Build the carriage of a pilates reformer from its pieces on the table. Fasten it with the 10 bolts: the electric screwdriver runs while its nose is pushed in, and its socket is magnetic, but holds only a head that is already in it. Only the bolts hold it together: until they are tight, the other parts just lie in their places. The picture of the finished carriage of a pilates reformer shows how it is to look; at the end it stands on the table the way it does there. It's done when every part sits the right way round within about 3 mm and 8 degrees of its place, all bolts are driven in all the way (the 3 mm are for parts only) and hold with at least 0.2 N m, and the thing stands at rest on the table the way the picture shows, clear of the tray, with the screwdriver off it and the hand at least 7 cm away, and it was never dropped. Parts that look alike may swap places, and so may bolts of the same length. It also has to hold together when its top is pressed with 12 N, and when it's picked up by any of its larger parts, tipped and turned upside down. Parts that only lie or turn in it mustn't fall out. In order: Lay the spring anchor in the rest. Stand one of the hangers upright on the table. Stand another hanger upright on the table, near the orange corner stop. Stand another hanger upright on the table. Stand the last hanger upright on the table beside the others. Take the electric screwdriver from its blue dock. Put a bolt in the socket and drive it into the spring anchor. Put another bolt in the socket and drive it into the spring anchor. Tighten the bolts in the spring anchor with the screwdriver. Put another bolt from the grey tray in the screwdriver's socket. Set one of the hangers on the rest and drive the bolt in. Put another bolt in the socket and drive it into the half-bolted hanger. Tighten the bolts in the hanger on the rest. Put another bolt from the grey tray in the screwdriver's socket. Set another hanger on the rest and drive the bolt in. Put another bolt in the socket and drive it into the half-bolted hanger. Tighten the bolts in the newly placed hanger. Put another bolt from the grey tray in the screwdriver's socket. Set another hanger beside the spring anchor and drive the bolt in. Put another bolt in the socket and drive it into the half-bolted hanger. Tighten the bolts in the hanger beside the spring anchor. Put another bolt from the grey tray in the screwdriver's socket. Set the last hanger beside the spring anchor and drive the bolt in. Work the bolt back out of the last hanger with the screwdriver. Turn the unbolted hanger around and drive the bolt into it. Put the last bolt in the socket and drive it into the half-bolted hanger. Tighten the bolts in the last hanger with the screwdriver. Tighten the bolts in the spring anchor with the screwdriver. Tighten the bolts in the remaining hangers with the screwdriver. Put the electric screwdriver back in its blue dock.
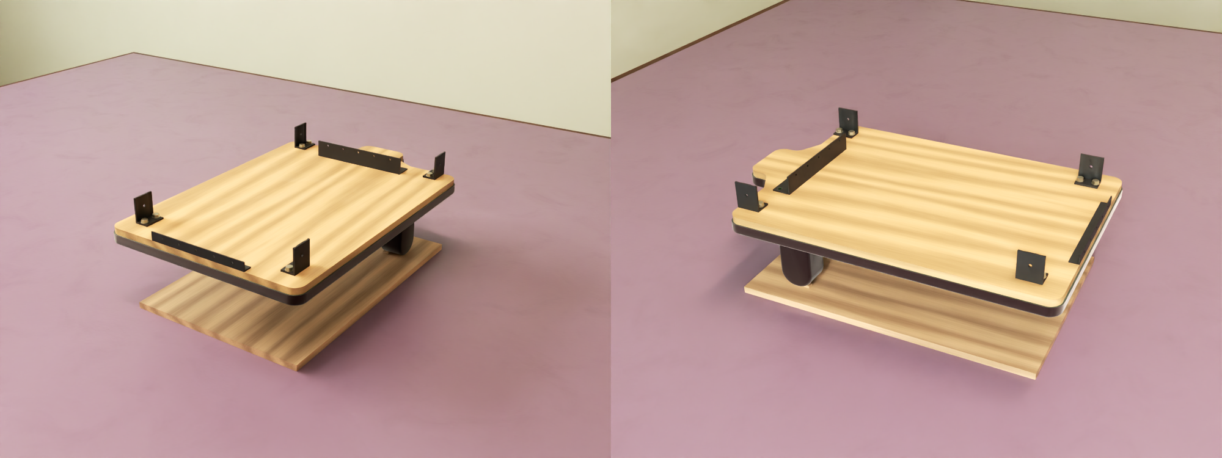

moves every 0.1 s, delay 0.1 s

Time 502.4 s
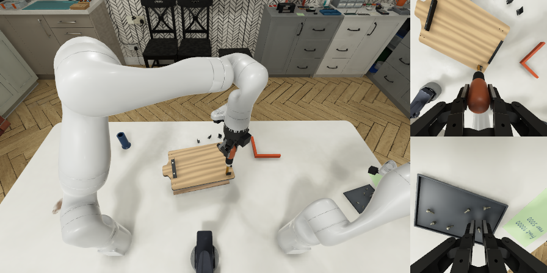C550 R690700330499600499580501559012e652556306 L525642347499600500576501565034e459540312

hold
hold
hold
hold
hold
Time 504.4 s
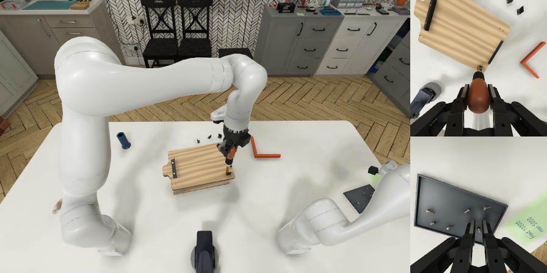C550 R690700330499600499580501559012e652556306 L525642348499600500576501565034e459540312

L500499500
L500499500
L500498500
hold
hold
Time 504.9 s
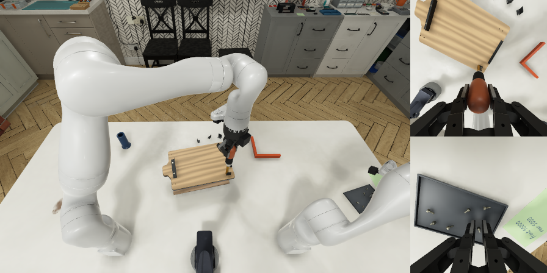C550 R690700330499600499580501559012e652556306 L525642348499600500576501565034e459540312

hold
hold
hold
hold
hold
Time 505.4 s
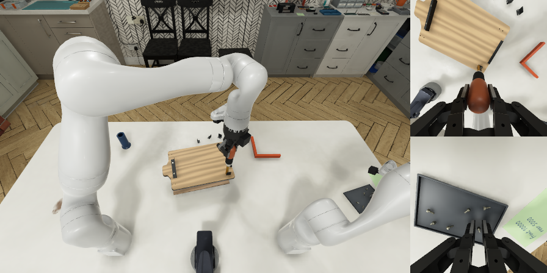C550 R690700330499600499580501559012e652556306 L525642348499600500576501565034e459540312

hold
hold
hold
hold
hold
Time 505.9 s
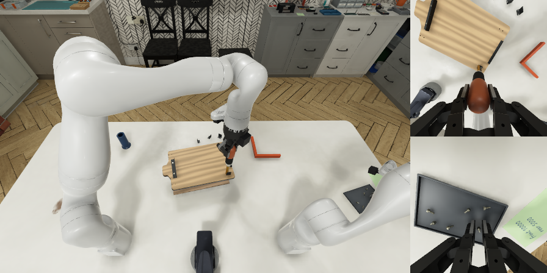C550 R690700330499600499580501559012e652556306 L525642348499600500576501565034e459540312

hold
hold
hold
hold
hold
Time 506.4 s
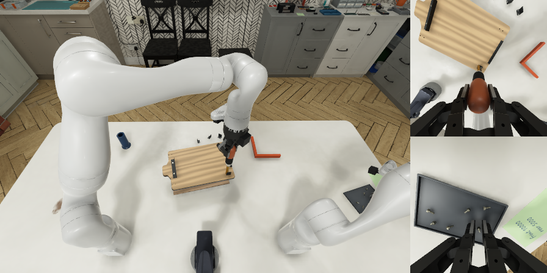C550 R690700330499600499580501559012e652556306 L525642348499600500576501565034e459540312

hold
hold
hold
hold
hold
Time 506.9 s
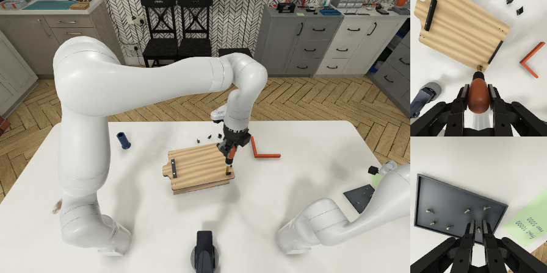C550 R690700330499600499580501559012e652556306 L525642348499600500576501565034e459540312

L500500500
L500506500
L500510501
L500506501
L500498500
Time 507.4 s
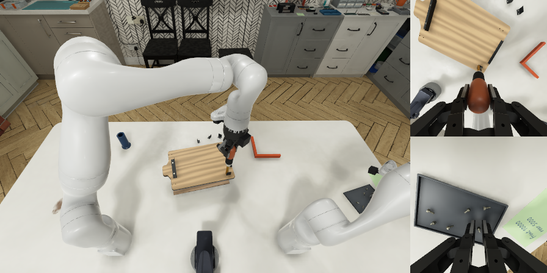C550 R690700330499600499580501559012e652556306 L525643348499600500576501565034e460540312

L500497499
L500498499
hold
hold
hold
